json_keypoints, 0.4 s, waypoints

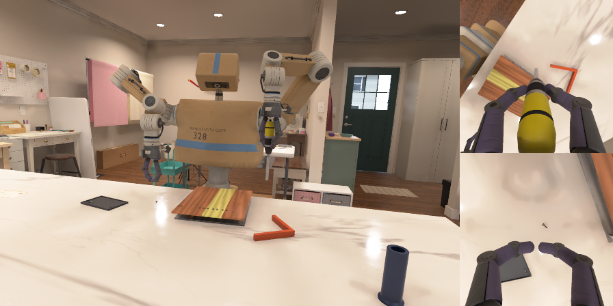R 362 -165 82, 0 0 -100, 50 87 0, 5, tips 0 -11 130, 0 11 130. L 330 283 260, 1 -1 -100, 71 71 0, 25, tips 0 21 146, 0 -20 146. Base. Camera 1320 384 378, -96 -24 -16, -24 97 4
{"right": {"points": [361.8, -164.8, 202.0, 355.3, -176.1, 82.1, 367.9, -154.2, 82.0], "thumb": [0.0, -11.2, 130.1], "index": [0.0, 10.6, 130.3]}, "left": {"points": [328.6, 284.1, 380.1, 345.4, 299.1, 260.2, 313.8, 267.5, 260.1], "thumb": [0.0, 20.9, 145.7], "index": [0.0, -20.5, 145.9]}, "base": [0.0, 0.0, 0.000]}

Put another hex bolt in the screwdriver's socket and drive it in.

{"right": {"points": [361.1, -169.7, 201.4, 354.7, -180.4, 81.4, 367.3, -158.5, 81.5], "thumb": [0.0, -11.3, 130.1], "index": [0.0, 10.7, 130.2]}, "left": {"points": [327.8, 278.4, 382.5, 339.6, 288.9, 262.6, 318.2, 267.5, 262.5], "thumb": [0.0, -1.4, 136.5], "index": [0.0, 13.4, 128.8]}, "base": [0.6, 23.1, 0.000]}
